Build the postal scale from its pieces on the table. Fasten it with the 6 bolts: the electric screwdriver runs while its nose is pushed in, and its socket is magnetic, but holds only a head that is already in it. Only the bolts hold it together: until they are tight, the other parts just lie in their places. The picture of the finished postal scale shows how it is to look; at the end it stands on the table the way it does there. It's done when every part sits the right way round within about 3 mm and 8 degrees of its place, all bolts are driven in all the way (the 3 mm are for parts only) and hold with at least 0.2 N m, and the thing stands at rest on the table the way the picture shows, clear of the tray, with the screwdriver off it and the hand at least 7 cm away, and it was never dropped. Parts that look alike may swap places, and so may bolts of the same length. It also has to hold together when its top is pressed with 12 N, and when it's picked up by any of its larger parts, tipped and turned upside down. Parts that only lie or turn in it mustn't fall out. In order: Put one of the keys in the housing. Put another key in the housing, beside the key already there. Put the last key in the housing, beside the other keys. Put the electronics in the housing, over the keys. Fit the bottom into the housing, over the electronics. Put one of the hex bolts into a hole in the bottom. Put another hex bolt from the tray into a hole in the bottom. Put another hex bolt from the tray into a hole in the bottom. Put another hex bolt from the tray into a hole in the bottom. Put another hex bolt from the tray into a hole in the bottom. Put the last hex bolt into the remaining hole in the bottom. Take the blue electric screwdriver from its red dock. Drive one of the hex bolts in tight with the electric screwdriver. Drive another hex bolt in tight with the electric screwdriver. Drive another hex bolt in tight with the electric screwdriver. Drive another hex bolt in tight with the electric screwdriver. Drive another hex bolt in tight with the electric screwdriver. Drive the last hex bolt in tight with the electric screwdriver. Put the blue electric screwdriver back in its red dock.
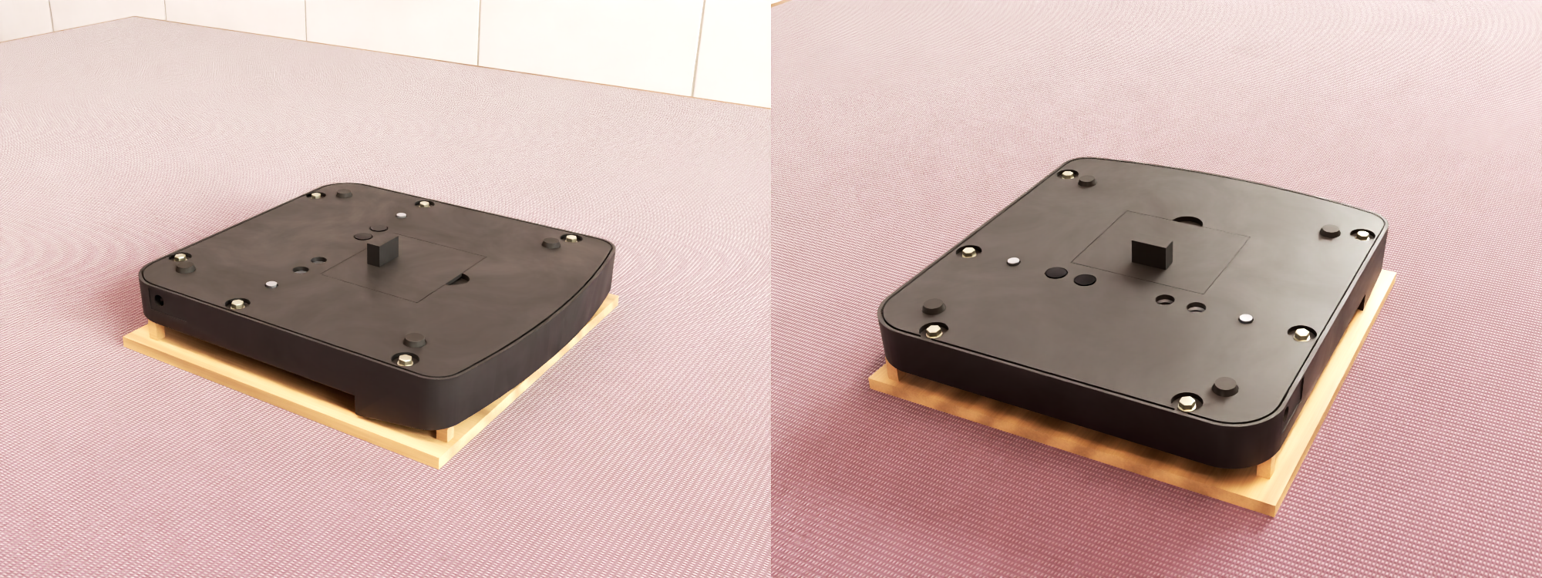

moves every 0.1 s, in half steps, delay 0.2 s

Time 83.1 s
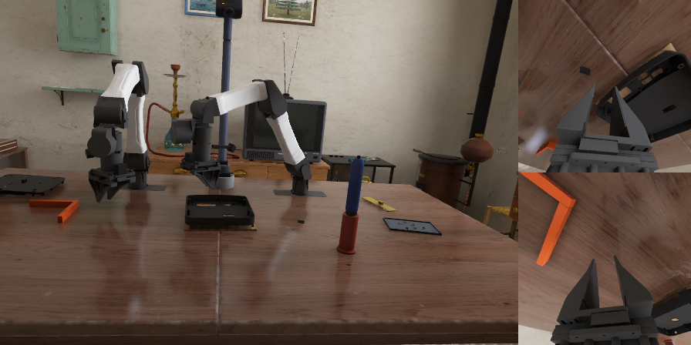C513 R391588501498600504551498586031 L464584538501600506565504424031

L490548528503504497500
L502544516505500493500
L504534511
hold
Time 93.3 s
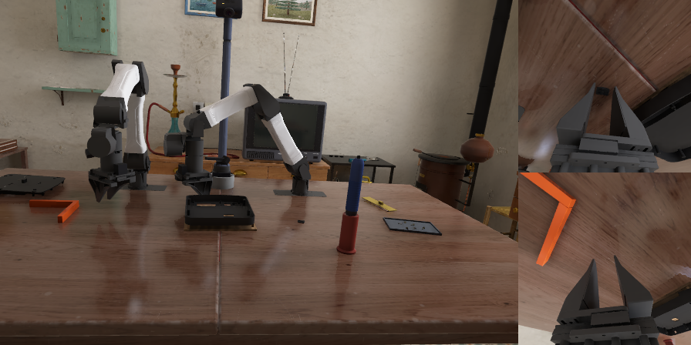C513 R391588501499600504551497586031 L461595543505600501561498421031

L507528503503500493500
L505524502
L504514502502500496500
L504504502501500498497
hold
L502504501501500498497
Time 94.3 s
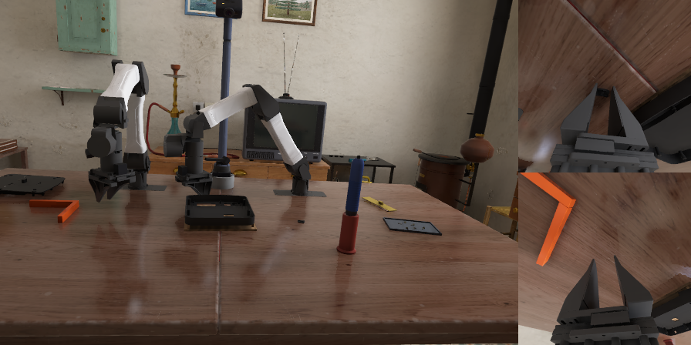C513 R391588501499600504551497586031 L462596543505600502561498421022

hold
hold
L502504501501500498496
L502504501501500498509
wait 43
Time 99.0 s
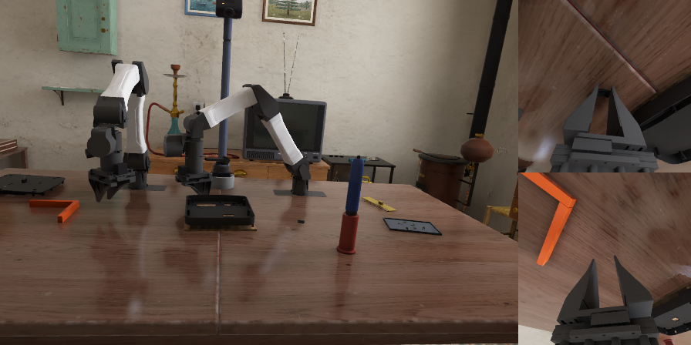C513 R391588501499600504551498586031 L462596543506600502561498421021

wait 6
L501502503
L506482507501498498500
L510460513503496497500
L516440509503488497500
L514424502504478500500
L516412488504462502500
L522408475503448503500
L540418459505432502500
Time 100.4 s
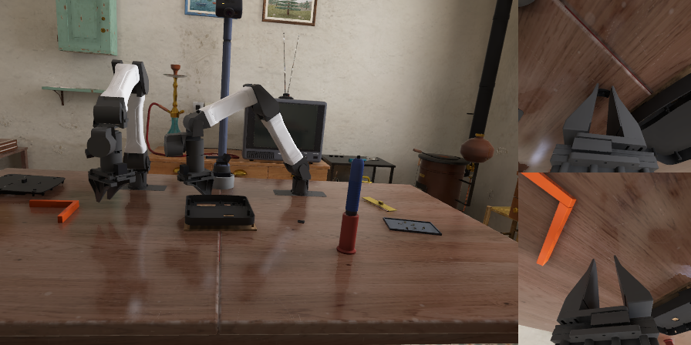C513 R391588501499600504551498586031 L464592544509600504564497423021

L556434453507420499500
L559452445507412499500
L556466442505408502500
L556484444505410502500
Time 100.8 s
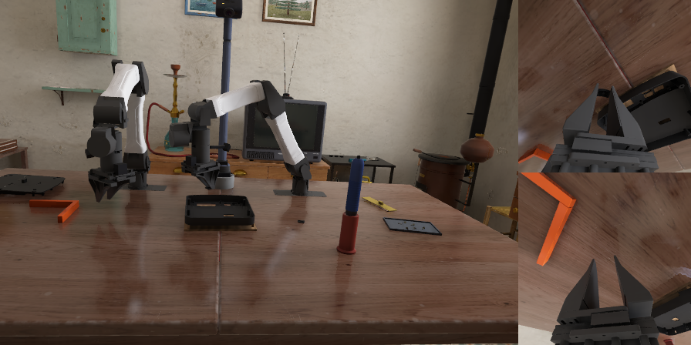C513 R391588501499600504551498586031 L469583537507599508584499445021

L560498448507414503500
L558510453505422502500
L552520462505434502500
L542534475506450501500
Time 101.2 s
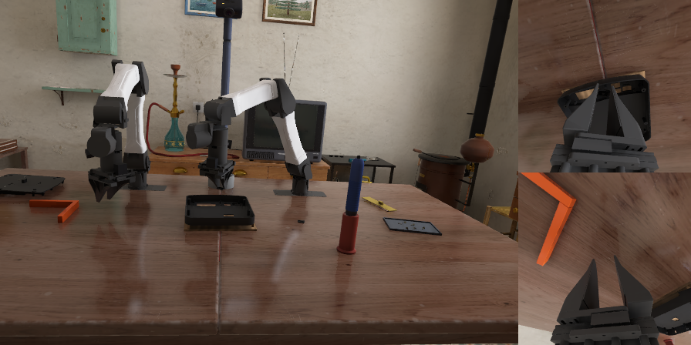C513 R391588501499600504551498586031 L479582528504599513599498484021

L529544489508464497500
L516542498508478497500
L507534503507486499500
L500528504
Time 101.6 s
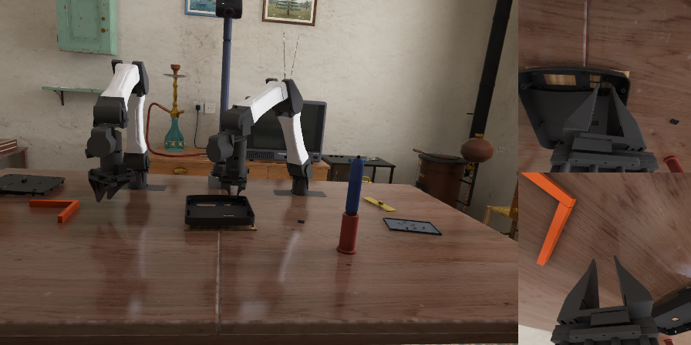C513 R391588501499600504551498586031 L487587524503598518600495508021

hold
hold
hold
hold
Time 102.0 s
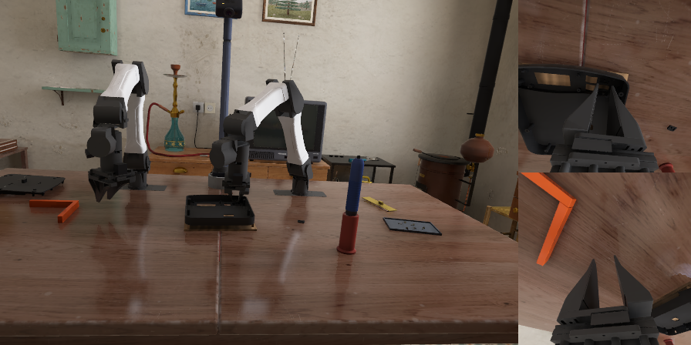C513 R391588501499600504551498586031 L487589524503598519599495511021

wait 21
L503514503503498497500
L503520503501500494500
L503524503500502491500
L502528505499504488500
L501530507501504492500
L502528505503502497500
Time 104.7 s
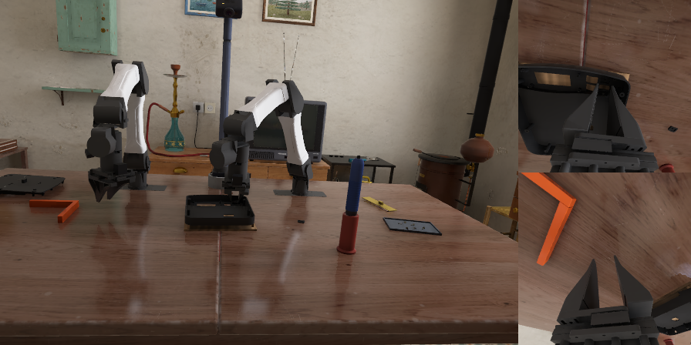C513 R391588501499600504551498586031 L487589524503598518599495510021

L505524504506500501500
L508522501
L507520503
L507520503505498502500
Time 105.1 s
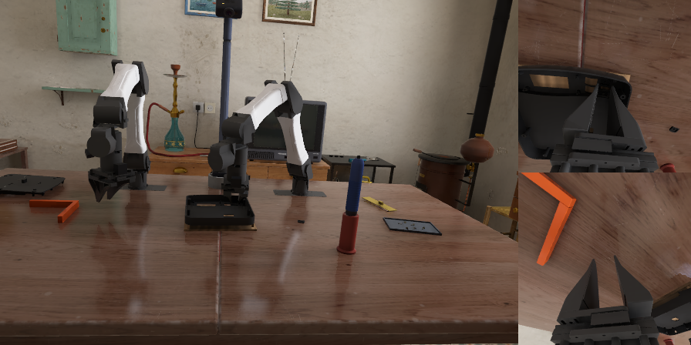C513 R391588501499600504551498586031 L487591524504598518599494510021

L507520503
hold
hold
L504514502
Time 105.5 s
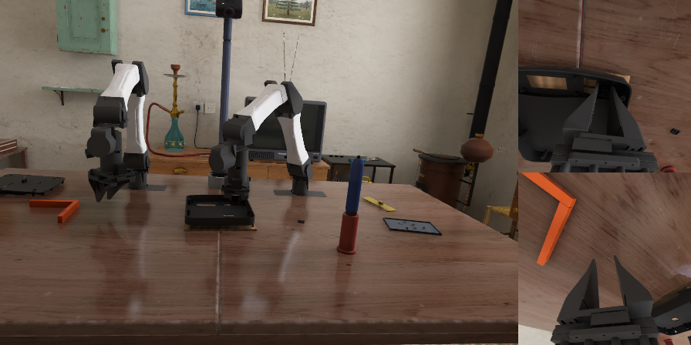C513 R391588501499600504551498586031 L488592524504598519599494510021

hold
L504514502504500500500
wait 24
L504512502
L502504501500500500500
L499496497496498500500
L496494498493498501500
L496492498491498500500
L496492498489498500500
L496490498487498499500
L496488498
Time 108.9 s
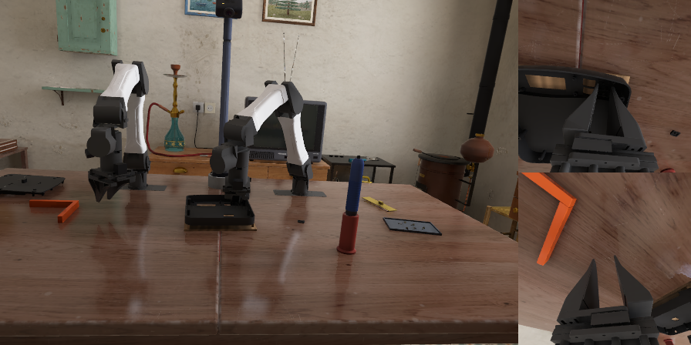C513 R391588501499600504551498586031 L488592524503598518599495511021

L496488500
L497492501496500500500
L502496501502500501500
L502498501504502500500
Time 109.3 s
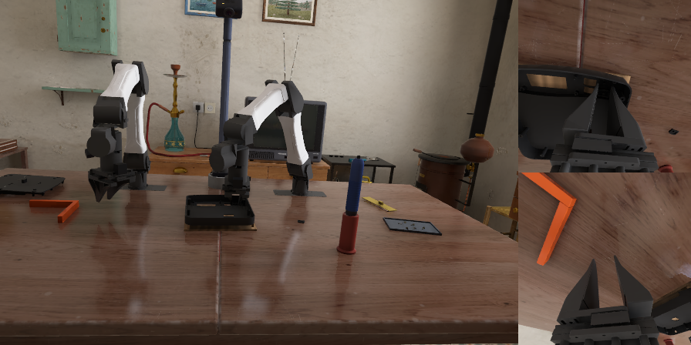C513 R391588501499600504551498586031 L487592524504599516599494511021

L504500500
L502500501506502501500
hold
L501502498507502503500
L499504497
hold
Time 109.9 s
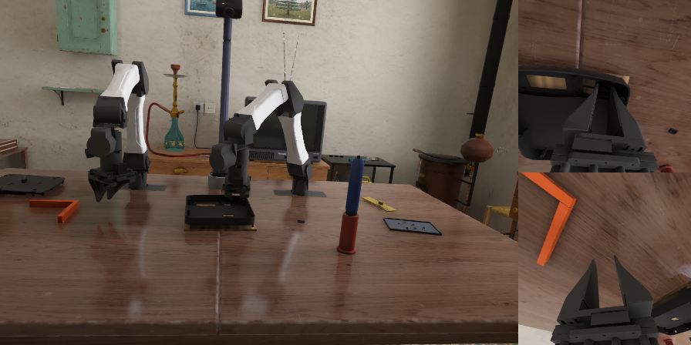C513 R391588501499600504551498586031 L488592524504598517599494511021

L500506496506500501500
L500504496506500501500
hold
L499504497
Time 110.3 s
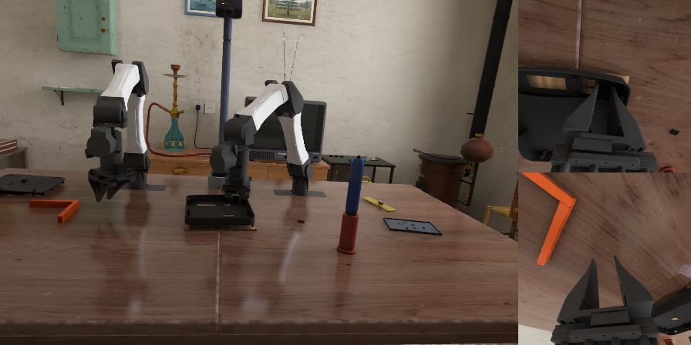C513 R391588501499600504551498586031 L488592524504598518599495510021

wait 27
L499500497502500501500
L498496499497498501500
L498496499494498499500
L496494500
L496494500491498500500
L497492501489498500500
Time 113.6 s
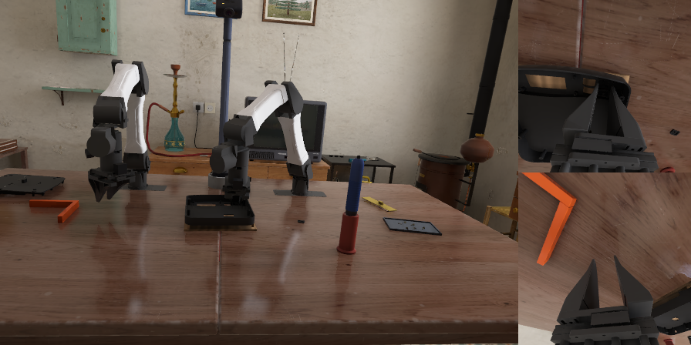C513 R391588500499600504551498586031 L488592524504598518599494511021

L497490503
hold
L497490503496500500500
L497496501500500500500
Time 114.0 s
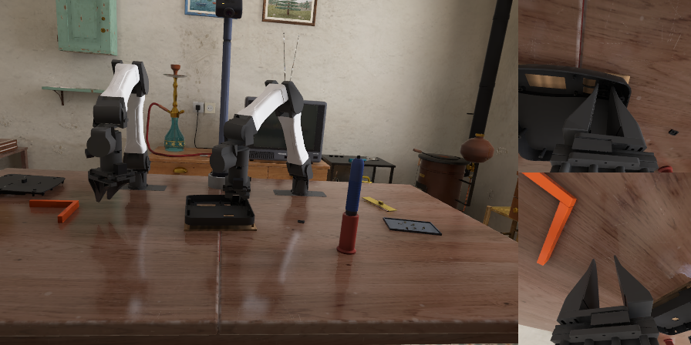C513 R391588500499600504551498586031 L487592524504599516599494511021

L500498500502500501500
L501498498504500502500
hold
L499500497505502502500
hold
L497502497507502503500
L498504495
L500506496
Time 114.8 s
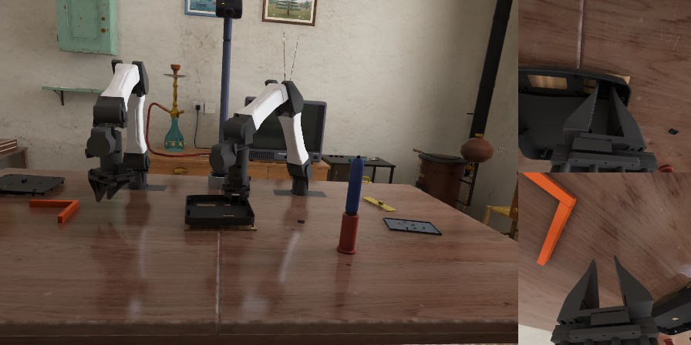C513 R391588500499600504551498586031 L487592524503598517599495511021

L500506496506500501500
hold
hold
hold
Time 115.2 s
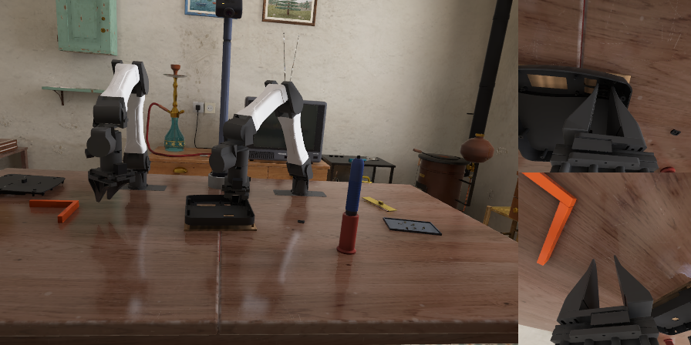C513 R391588500499600504551498586031 L487592524503598518599495510021

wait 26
L498500499502500501500
L498498499500500500515
L498498499500500500504
L500498500500500500497
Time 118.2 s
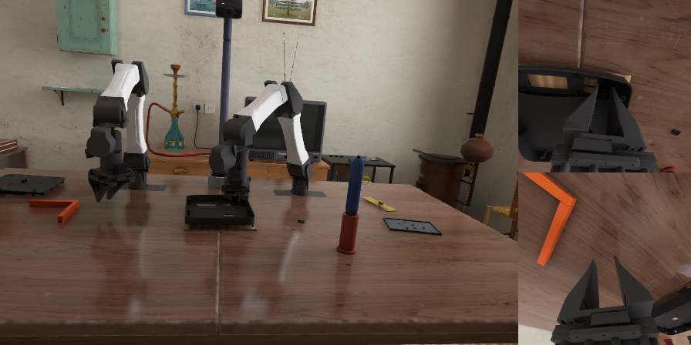C513 R391588500499600504551498586031 L487592524503598519599495511034

hold
L503498499500500500497
L502498501500500500497
L502498501500500500497
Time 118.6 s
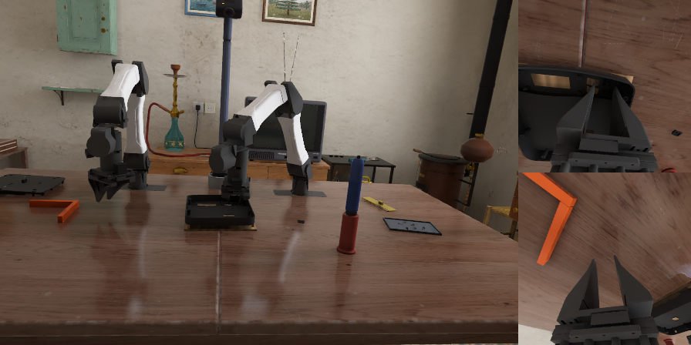C513 R391588500499600504551498586031 L487592524503598519599495511026

hold
hold
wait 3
L502498501500500500504
hold
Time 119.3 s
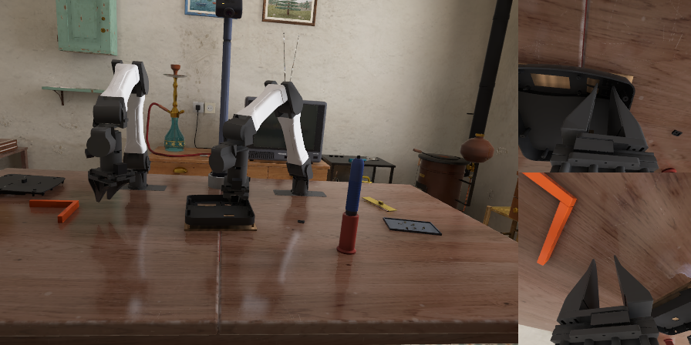C513 R391588500499600504551498586031 L487592524502598519599495511023

L502498501500500500497
hold
hold
hold
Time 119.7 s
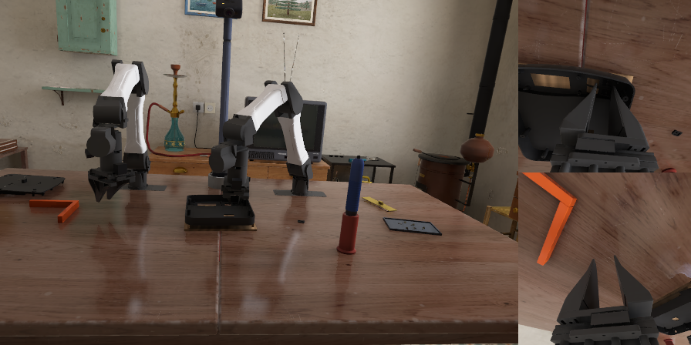C513 R391588500499600504551498586031 L487592524503598519599495511024

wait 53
L502492501
L501480503497504501500
L502470501
L507464494496504500500
L512464483
L510474472496502500500
L511484465498500499500
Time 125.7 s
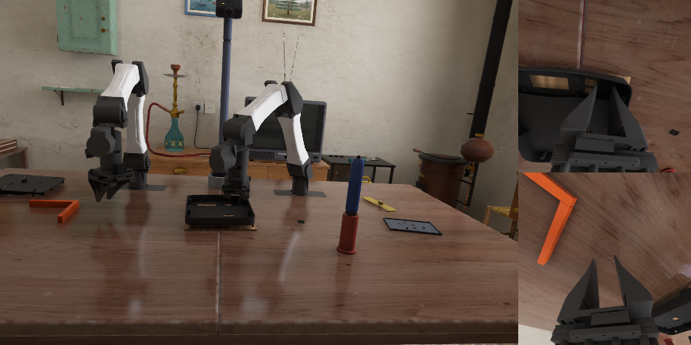C513 R391588500499600504551498586031 L488591524504598520599494510024

L512490464498500499500
L511498470499500497500
hold
hold
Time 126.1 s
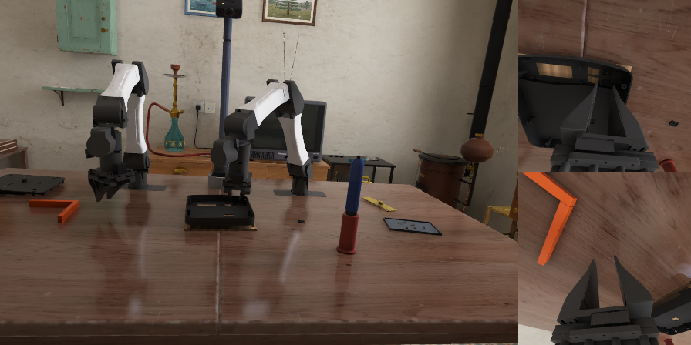C513 R391588500499600504551498586031 L488588519502599517599496511024

hold
hold
L505504493501500498500
hold
hold
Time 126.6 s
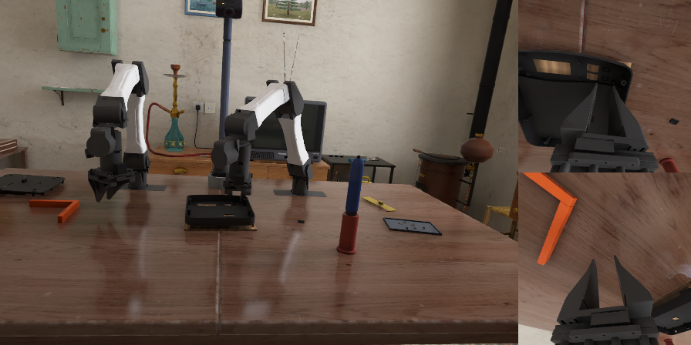C513 R391588500499600503551498586031 L489588519503598517599495510024

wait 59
L501504494496500498497
L492502492488500501496
L489504495484502502500
L490506502481502503497
L495504511482504501500
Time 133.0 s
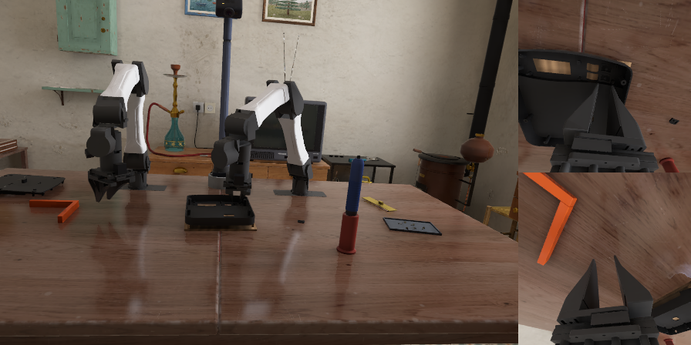C513 R391588500499600503551498586031 L488589519502599516599496510020

L496500514484504502497
L500506509488504501500
L507520503496502498497
L510526498499500497500
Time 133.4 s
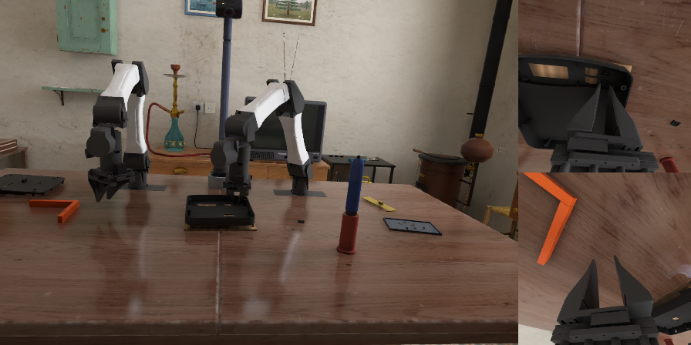C513 R391588500499600503551498586031 L488590521503599512600496508014

L511524496502500496497
L507524499
L499526502501500498497
L498528504
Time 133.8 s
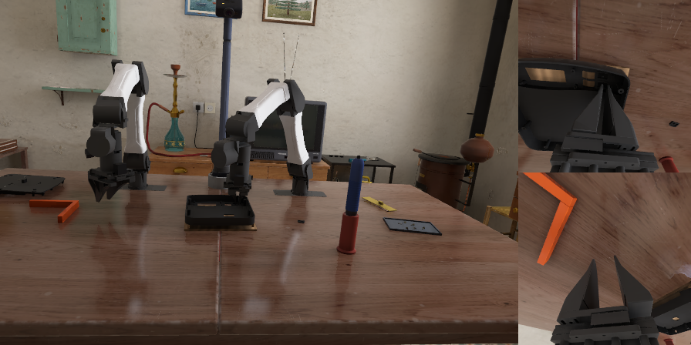C513 R391588500499600503551498586031 L489591521504599511600495508007

L491532500
L491528500498498504500
L489518504498498505500
L489512506
L489510510
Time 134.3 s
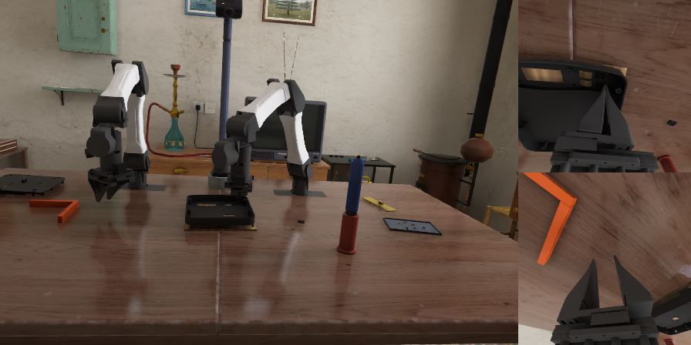C513 R391588500499600503551498586031 L490591522505599511600494508000

L490510513500498504500
L490510517503498503500
hold
L491510520505498502500
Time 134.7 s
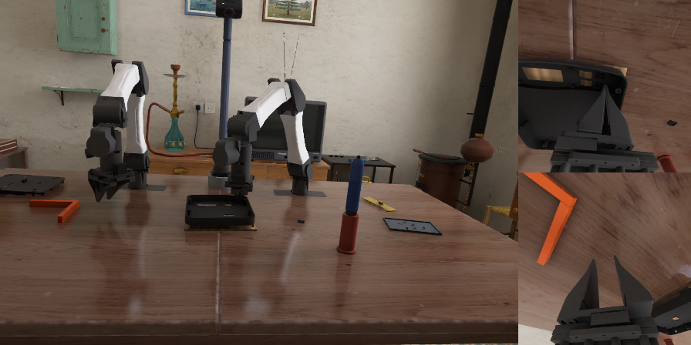C513 R391588500499600503551498586031 L490591522504599510600495508000

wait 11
L492506518
L491500516509500500500
L491492509
L493486497506500501500
L493482486505500502500
L493484477503500503500
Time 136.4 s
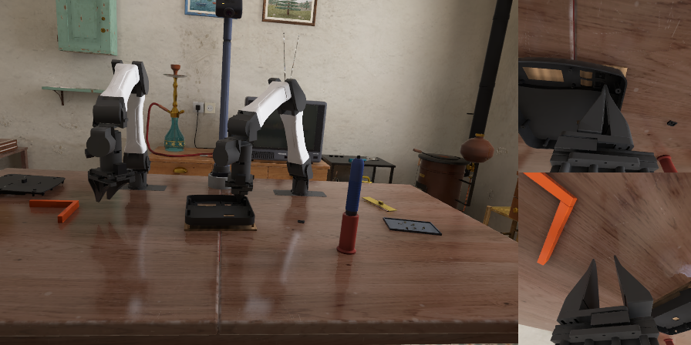C513 R391588500499600503551498586031 L490590522504599511600495508000

L494490478
hold
L501502494504500500500
L503504499
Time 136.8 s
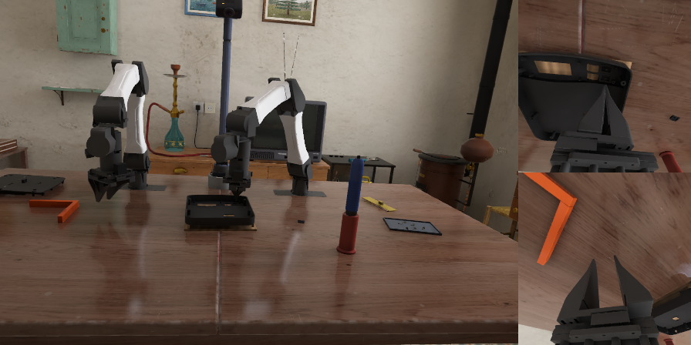C513 R391588500499600503551498586031 L488588519502600510600497508000

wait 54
L500504500502500501500
L496502500497500501500
L492500503493498501500
L492504508
L496510514
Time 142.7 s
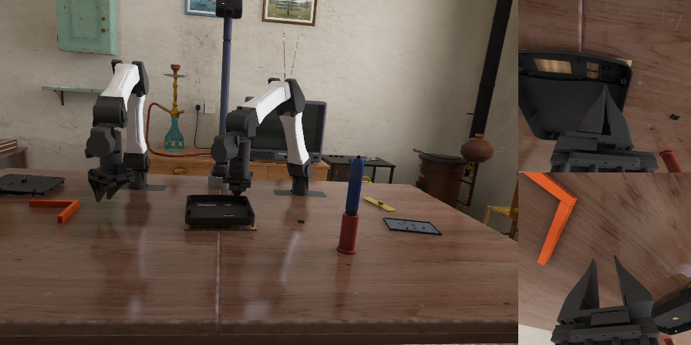C513 R391588500499600503551498586031 L488588519502599510600497508000

L498510514496500500500
L500510511496500500500
L505516502498500499500
L512522499502500496500
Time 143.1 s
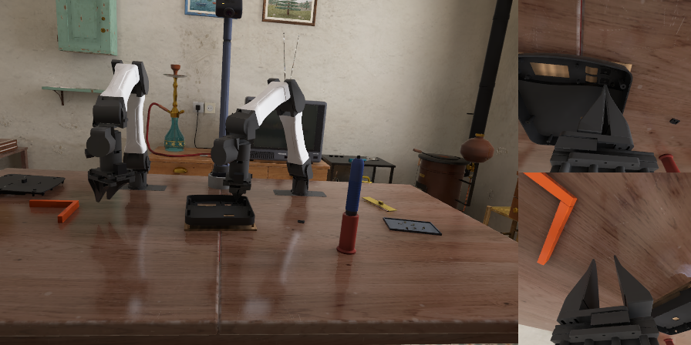C513 R391588500499600503551498586031 L488590521503599510600496508000

L512520497
L510518498
L504520502
L500520504503500497500
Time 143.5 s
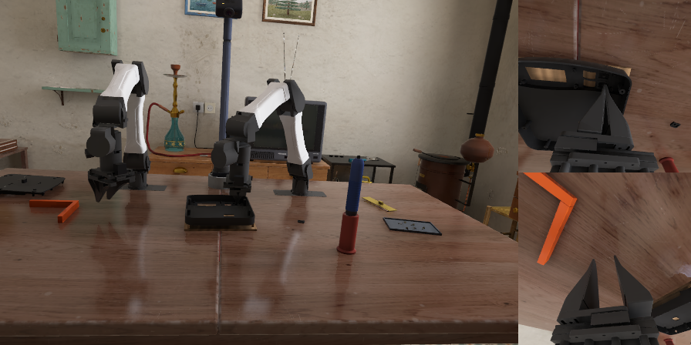C513 R391588500499600503551498586031 L489592521503599510600496509000

L500522504
L501522507
L500512509500500500500
L500502511
L498498514
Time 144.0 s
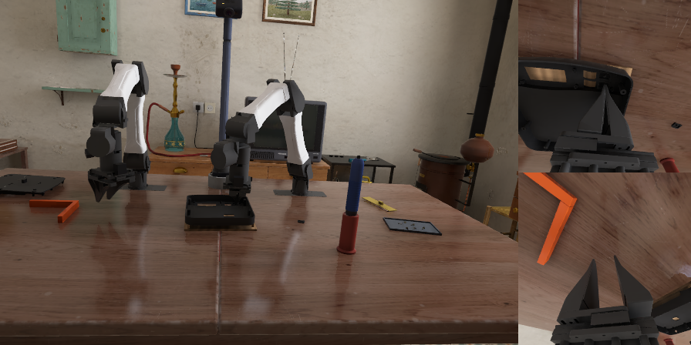C513 R391588500499600503551498586031 L488592521503599510600496508000

L499496517502500501500
L499496522
L499496522504500500500
L498496523
